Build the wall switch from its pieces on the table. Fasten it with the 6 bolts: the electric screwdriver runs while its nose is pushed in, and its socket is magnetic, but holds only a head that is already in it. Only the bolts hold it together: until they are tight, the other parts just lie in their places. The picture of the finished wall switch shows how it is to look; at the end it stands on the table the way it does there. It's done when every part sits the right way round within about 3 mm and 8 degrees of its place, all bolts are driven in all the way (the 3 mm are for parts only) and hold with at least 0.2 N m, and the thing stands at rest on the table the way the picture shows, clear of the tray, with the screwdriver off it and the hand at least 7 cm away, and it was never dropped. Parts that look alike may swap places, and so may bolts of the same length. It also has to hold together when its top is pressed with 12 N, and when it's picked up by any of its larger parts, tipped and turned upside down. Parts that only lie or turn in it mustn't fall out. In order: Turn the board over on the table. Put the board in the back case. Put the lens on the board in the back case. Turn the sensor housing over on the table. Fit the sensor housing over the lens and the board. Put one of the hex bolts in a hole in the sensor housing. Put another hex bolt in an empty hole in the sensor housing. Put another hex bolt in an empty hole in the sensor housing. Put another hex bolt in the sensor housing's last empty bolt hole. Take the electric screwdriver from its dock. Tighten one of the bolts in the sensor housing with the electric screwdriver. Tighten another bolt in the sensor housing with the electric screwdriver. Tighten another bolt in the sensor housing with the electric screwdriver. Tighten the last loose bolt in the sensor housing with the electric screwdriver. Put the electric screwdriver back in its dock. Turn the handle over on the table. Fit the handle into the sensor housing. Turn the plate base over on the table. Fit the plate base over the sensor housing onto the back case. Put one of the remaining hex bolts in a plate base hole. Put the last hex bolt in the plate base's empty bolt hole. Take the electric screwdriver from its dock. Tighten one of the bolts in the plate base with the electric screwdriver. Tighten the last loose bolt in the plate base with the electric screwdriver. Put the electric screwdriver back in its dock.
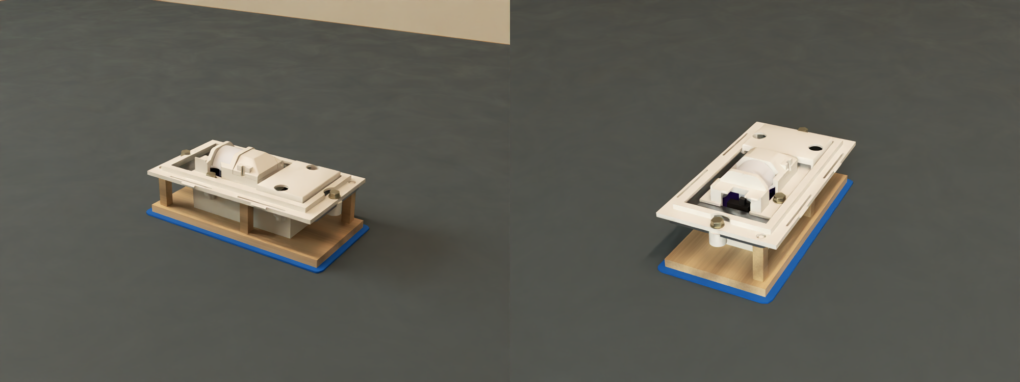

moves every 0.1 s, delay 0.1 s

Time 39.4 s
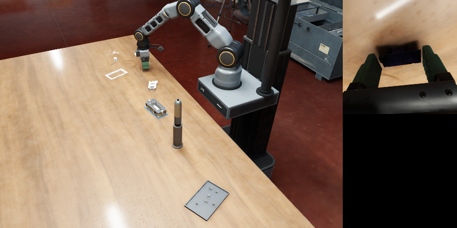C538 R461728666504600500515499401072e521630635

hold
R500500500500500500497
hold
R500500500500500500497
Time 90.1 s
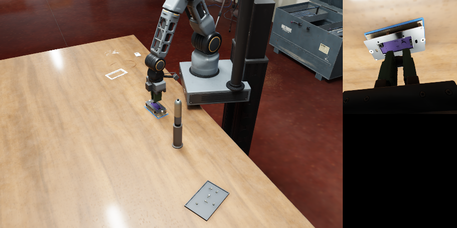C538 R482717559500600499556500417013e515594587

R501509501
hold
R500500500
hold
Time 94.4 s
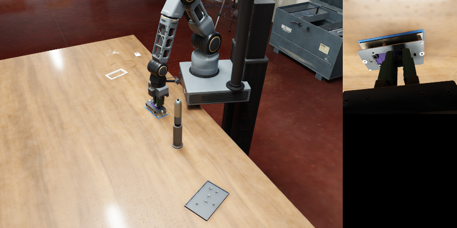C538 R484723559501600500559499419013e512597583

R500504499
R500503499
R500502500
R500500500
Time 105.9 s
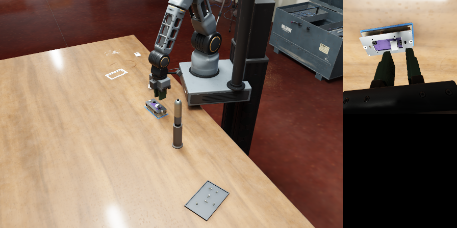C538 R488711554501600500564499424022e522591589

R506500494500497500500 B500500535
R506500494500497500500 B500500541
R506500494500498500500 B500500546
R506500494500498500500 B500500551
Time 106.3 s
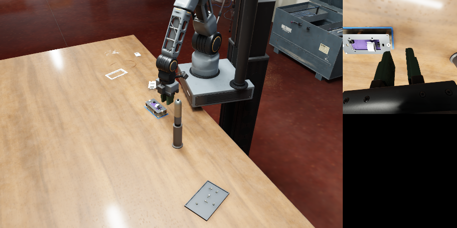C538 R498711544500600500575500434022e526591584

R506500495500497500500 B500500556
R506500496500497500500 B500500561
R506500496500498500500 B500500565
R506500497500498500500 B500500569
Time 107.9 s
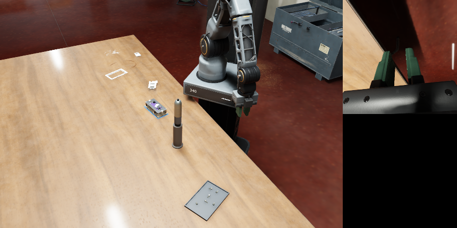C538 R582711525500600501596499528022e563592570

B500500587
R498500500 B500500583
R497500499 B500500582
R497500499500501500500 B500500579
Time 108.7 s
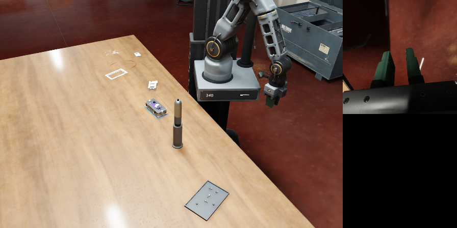C538 R615711542500600501576499564022e579592575

R495500496 B500500557
R494499495500502500500 B500500552
R494499495500503500500 B500500549
R495500495 B500500543
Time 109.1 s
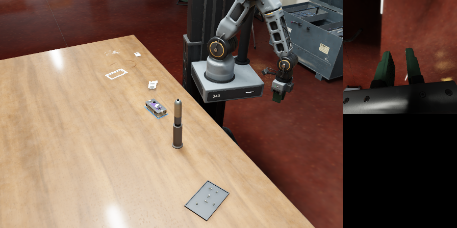C538 R625710552500600501566499575022e585591580

R495501494500502500500 B500500537
R495500494500503500500 B500500531
R495500494500503500500 B500500525
R494500493500503500500 B500500519
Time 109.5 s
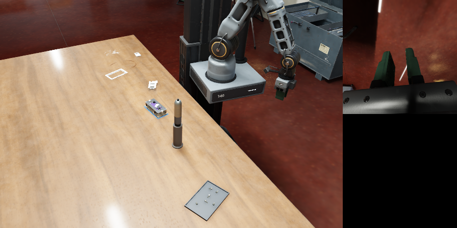C538 R629711556500600501562499578022e587591581

R494500493500503500500 B500500513
R494500493500503500500 B500500507
R495500493500502500500 B503500502
R495500493500502500500 B512500500
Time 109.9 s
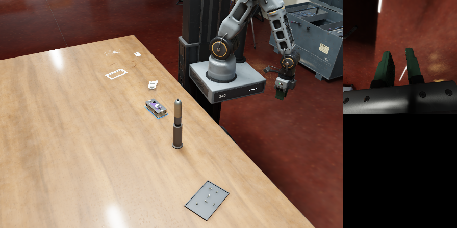C538 R628711555500600501562499578022e588591582

R497500495500502500500 B524500499
R499500496 B535500500
B545500500
R500500499 B554500501
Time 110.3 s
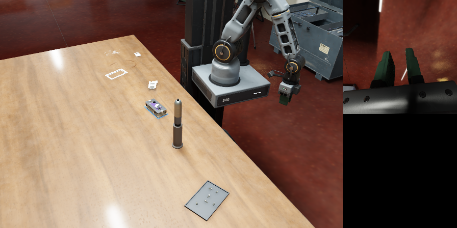C538 R631710543500600501564499577022e590591572

B561500501
R500501499500500500500 B565500501
B567500501
R500500500 B567500501
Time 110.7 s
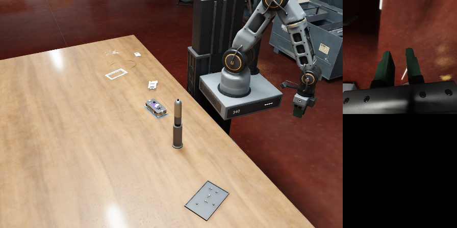C538 R640710519500600501564499577022e598591549

B564500501
B559500501
B551500501
B543500501
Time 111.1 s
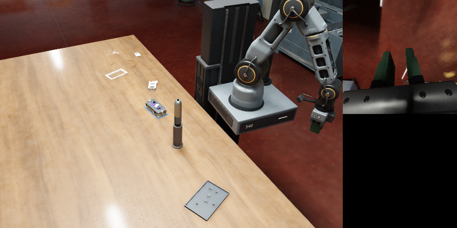C538 R649711494500600501564499577022e608591524

B532500501
B521500500
hold
R498500500 B502500493
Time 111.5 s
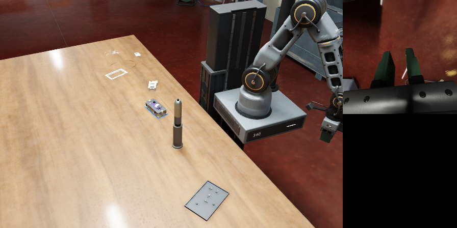C538 R653711483500600501563499577022e613591510

R496500497500502500500 B499500481
R492500490500504500500 B500500466
R488500486500506500500 B500500453
R487499487500506500500 B500500442
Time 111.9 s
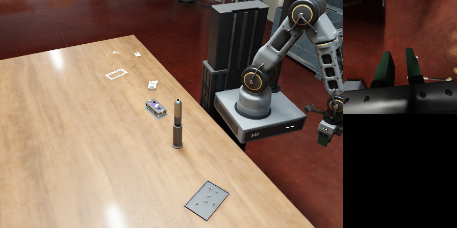C538 R645711474500600501573499568022e609591506

R487500488500505500500 B499500433
R488500491500504500500 B500500427
R490500494500504500500 B500500425
R493500496499503500500 B500500423
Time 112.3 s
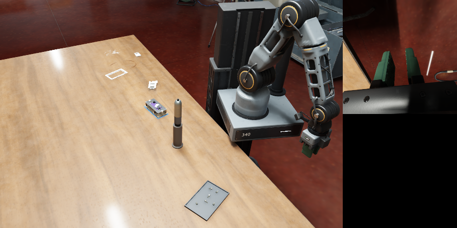C538 R624711460501600501589499546022e599591501

R496500498 B500500423
R499500500 B500500428
R503500501500499500500 B500500435
R506500502500498500500 B500500443
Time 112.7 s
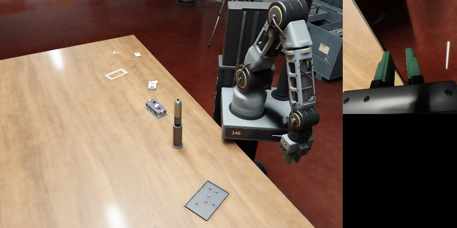C538 R607711453501600500596499527022e592591499

R510500503500497500500 B500500454
R513500503500496500500 B500500468
R517500504500495500500 B500500481
R518500504500494500500
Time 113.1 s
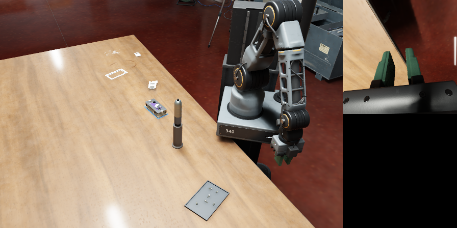C538 R601711452501600500598499520022e588591498

R517500504500494500500
R513499503500495500500
R508500502
hold
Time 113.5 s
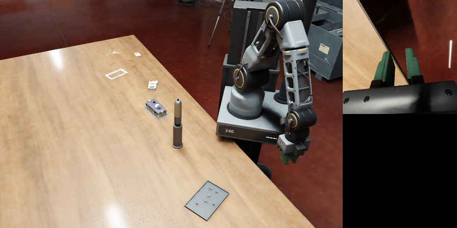C538 R607711453500600500596500527022e590591499

R501500500
hold
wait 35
R496498498500500500536
R487494492500500501500
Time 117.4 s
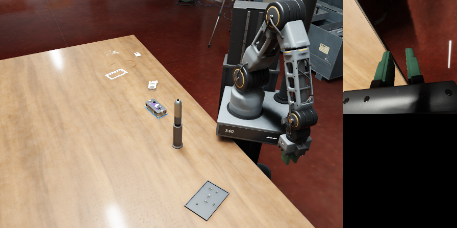C538 R608711453501600500596499527022e590591499

R476490486499501503500
R463486482499502505500
R453483481500502506500
R447482482500503507500
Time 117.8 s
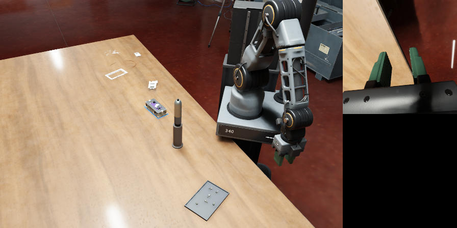C538 R595706447496600499597504525043e585590500

R444483485500503508500
R443483489501503508500
R443484494502504508500
R442483499502504509500
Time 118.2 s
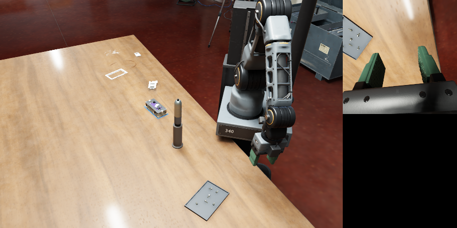C538 R572698441486599501597513521058e579589502

R441483504503504509500
R441485507504504509500
R441487509504504509500
R441488513505505508500
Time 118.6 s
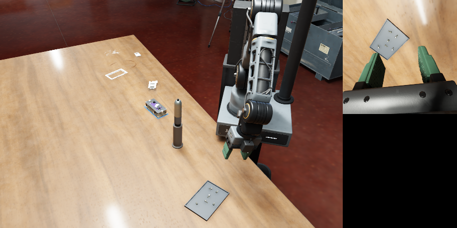C538 R550692443476597506596523516058e575589503

R442489516505505508500
R444490520506505508500
R445490524507505508500
R446490527507505507500
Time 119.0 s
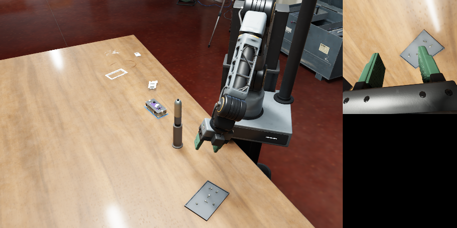C538 R526688449467593515594532512058e570589504

R447490530507505507500
R450492533508506506500
R452494536509506505500
R455496539509506505500
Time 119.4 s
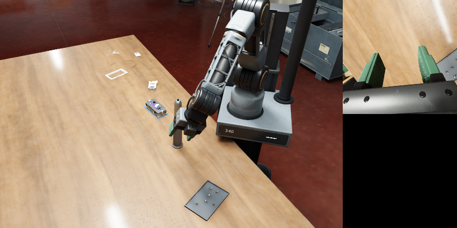C538 R504684462460588527592539508058e564590504

R458496541509505505500
R460497543510505504500
R461498545510505503500
R464498548510505502500
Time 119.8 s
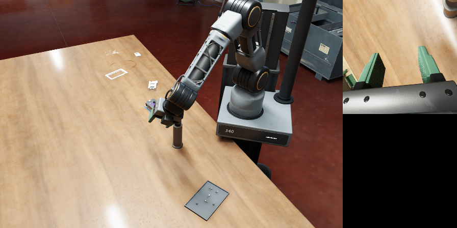C538 R486682479458581541590543506058e557592505

R466498551510506501500
R469499552510506500500
R472501552509505500500
R476504555510505499500
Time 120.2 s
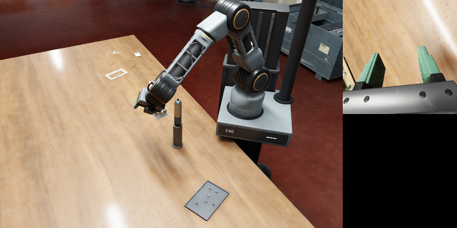C538 R471681500461574555590543505058e549594508

R478507557510505498500
R480509557510504497500
R483509557509504497500
R487510557509504497500
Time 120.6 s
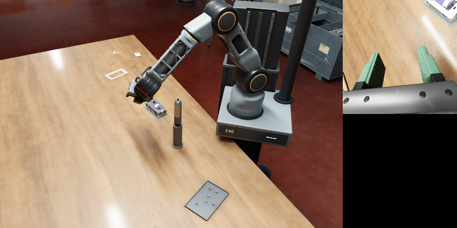C538 R461684526469566569592539504058e538599514

R490512556508504496500
R493514557508504494500
R496516559507504494500
R500518558507503493500
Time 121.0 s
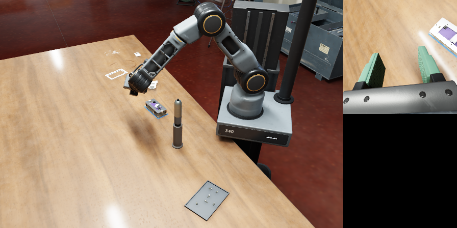C538 R457689547476560576594533503058e531602519

R504519556506503493500
R507522554505503492500
R510524553505502492500
R514525552504502492500
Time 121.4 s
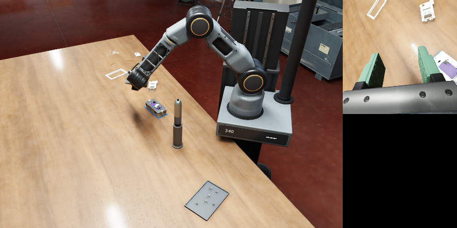C538 R458697571486555582597523500058e524609528

R517526551503502491500
R519527549502502491500
R520529546502502491500
R520527540501501492500
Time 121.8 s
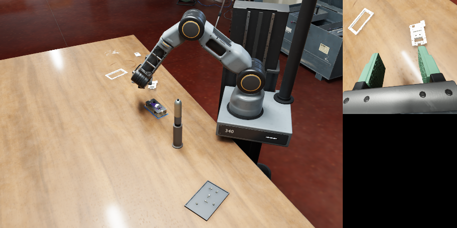C538 R465707593496553585599511498058e519616540

R518523532500501493500
R514516522500501495500
R510511513
R505505505500500499500
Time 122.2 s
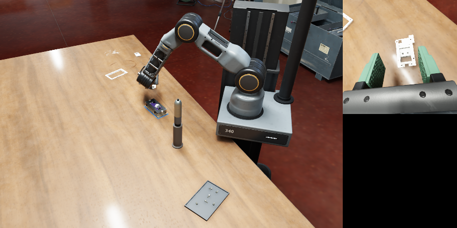C538 R472717607503552585600500496058e517622548

hold
hold
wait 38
R500501500
R500508501
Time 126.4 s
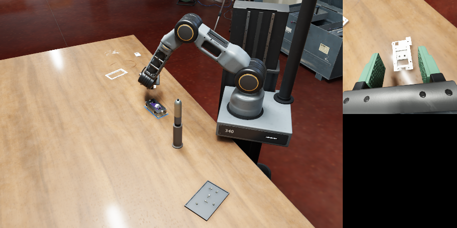C538 R473718608504552585600500496058e517623549

R500515501
R500518501
R500516500
R500511500
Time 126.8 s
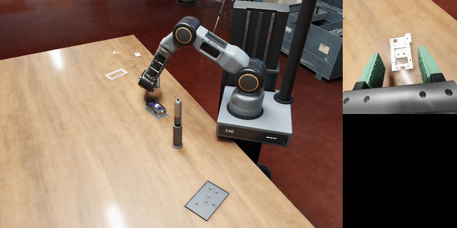C538 R473723609504552585600499496058e515627550

R500505500500500500497
R500501500500500500508
hold
R500500500500500500497
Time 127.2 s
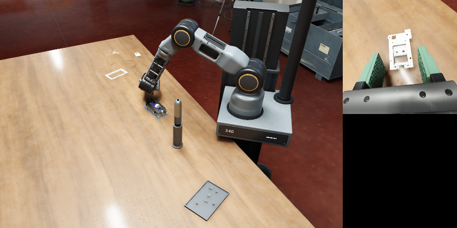C538 R473726609504552585600499496055e514629551

hold
hold
hold
R500500500500500500497
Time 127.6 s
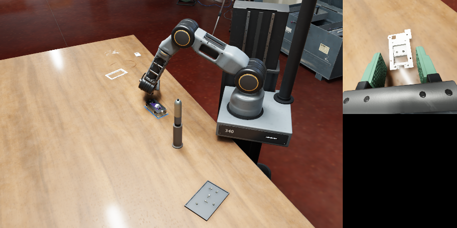C538 R473726609504552585600499496052e514629551

hold
R500500500500500500497
hold
R500499500500500500497
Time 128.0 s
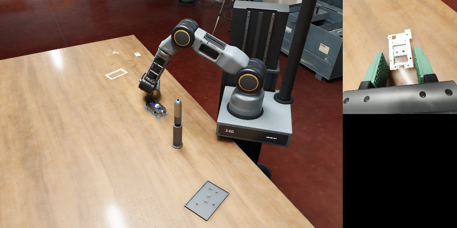C538 R473726609504552585600499496046e514629551

hold
R500500500500500500497
hold
R500500500500500500497
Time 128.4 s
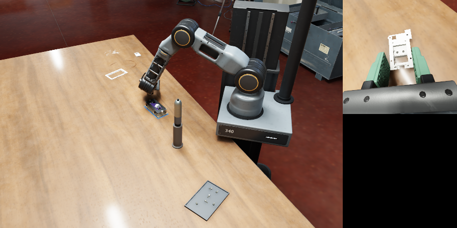C538 R473726609504552585600499496040e514629551

hold
hold
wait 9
R500497500496503501500
R499494501491508501500
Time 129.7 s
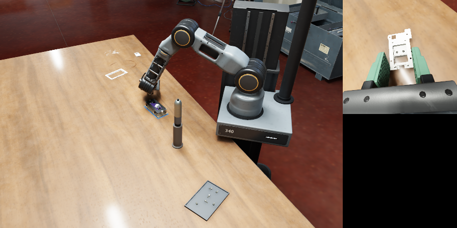C538 R473726609504553585600499496040e514629551

R497492502485514503500
R496493503480520504500
R496492503477523507500
R496492502476524509500
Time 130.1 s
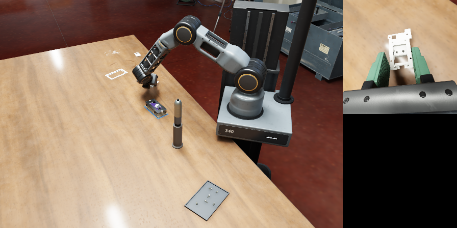C538 R472723610521575563595501468040e517626554

R496490502477524511500
R496490503477523512500
R497491503479523514500
R497492503480524517500
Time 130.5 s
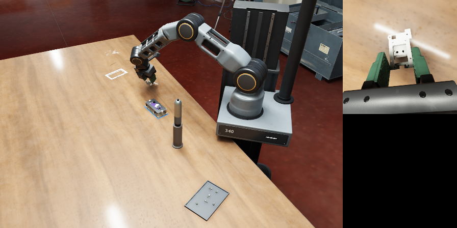C538 R471719611523592532581501441040e520626559

R498493503481524519500
R498493503483523519500
R497494503485523520500
R497496502487523522500
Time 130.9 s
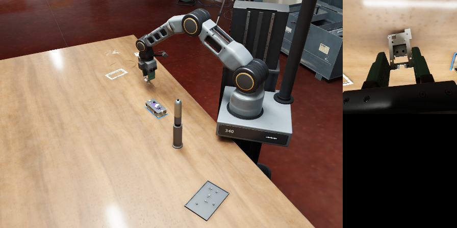C538 R469716612502600502556501417040e526624566

R497498503489524524500
R497500503490523525500
R496502503492519525500
R496503502493514525500
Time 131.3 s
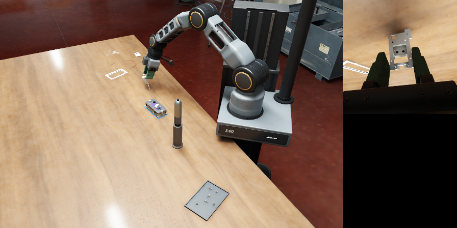C538 R467716613462592492523501403040e534618571

R499505501494509525500
R507508501496504522500
R516509502497502517500
R522507502499500509500
